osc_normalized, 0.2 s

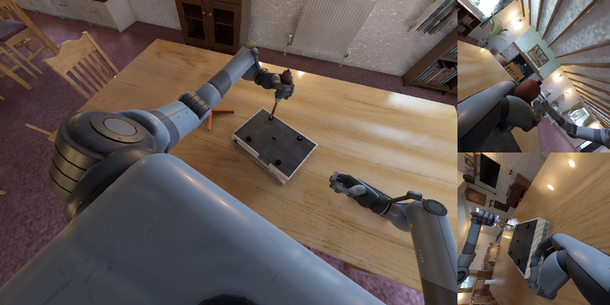R 445 -167 110, -48 88 3, 75 43 -49, 0, tips 18 39 107, 24 50 108, 6 44 72, -13 41 65. L 572 115 260, -77 -64 2, -64 77 -1, 0, tips 38 -57 105, 24 -37 71, 6 -36 70, -12 -32 65. Base. Head 35 62. Camera 103 37 650, 38 27 -88, 57 -82 0

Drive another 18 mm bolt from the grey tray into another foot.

[0.000, 0.000, 0.000, 0.000, 0.000, 0.000, 1.00, 0.000, 0.000, 0.000, 0.000, 0.000, 0.000, 0.000, 0.000, 0.000, 0.000, 0.000, 0.000, 0.006, -0.005, 0.007, 0.000, 0.000, 0.000, 1.00, 0.000, 0.000, 0.000, 0.000, 0.000, 0.000, 0.000, 0.000, 0.000, 0.000, 0.000, 0.000, 0.000, 0.000, 0.000, 0.000, 0.000]
